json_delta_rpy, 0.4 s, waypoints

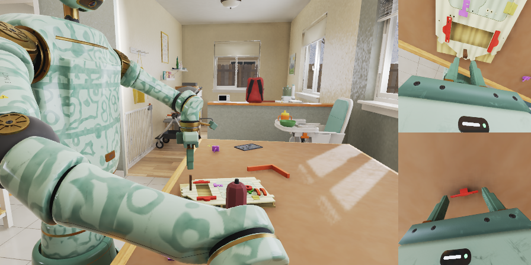R 538 -473 29, 0 -1 -100, -80 -60 1, 78. L 373 134 119, 0 0 -100, 26 -97 0, 25. Base. Camera 529 -715 410, -14 97 -20, 99 14 0

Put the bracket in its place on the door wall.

{"right": {"position": {"x": 0.5, "y": 0.6, "z": -11.2}}, "left": {"position": {"x": 0.0, "y": 0.1, "z": 0.0}}, "base": {"forward": 0.0, "left": -0.2, "turn_left": 0.0}}
